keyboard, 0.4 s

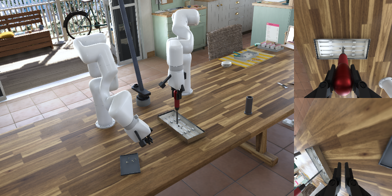R -65 829 1142, 50 84 23, -84 53 -11, 8. L 108 686 1352, -1 100 0, -50 -1 87, 35. Camera 920, -4 46 89, 100 8 0

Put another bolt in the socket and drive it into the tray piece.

R> a14 f2 s16 i10 e23 j10 L> f13 x35
